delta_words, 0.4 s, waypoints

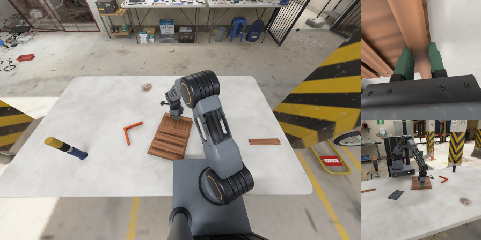R -21 688 486, 12 99 -4, 27 0 96, 27. Base. Camera 733, 0 83 55, 100 0 0

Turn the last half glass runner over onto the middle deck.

R down 9 away 1 tipaway 0 close 9 B500500500
